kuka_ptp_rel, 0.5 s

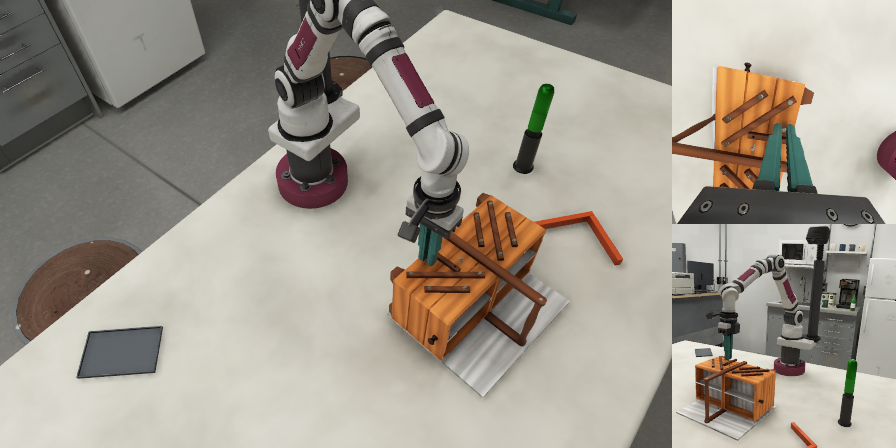R joints 17 28 95 -18 67 -124, 397 -125 172, 0 -1 -100, -100 2 0, 6. Camera 645 -603 921, -44 45 -78, 77 64 -6

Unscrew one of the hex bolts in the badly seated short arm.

PTP_REL {A1 -0.04, A2 0.25, A3 -0.21, A4 -0.23, A5 0.39, A6 -32.70}
GRIP(5.0)
